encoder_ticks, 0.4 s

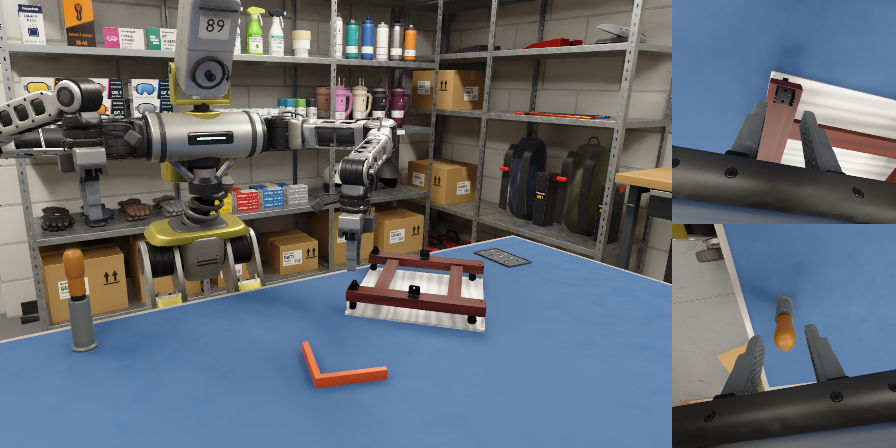R joints 99 71 -78 115 -79 107 -49, 371 -311 275, 1 0 -100, 100 9 1, 43. L joints 93 42 -102 92 91 -80 95, 485 202 121, 1 1 -100, -71 71 0, 35. Torso joints 381. Base. Camera 1396 -386 507, -83 49 -26, 51 86 1
3172,2851,1158,3354,1152,3261,1491,43,3101,2521,888,3094,3084,1143,3129,35,381,0,0,2048

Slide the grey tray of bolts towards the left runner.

3170,2848,1156,3350,1151,3260,1490,43,3100,2518,887,3089,3085,1143,3126,35,381,-59,0,2048
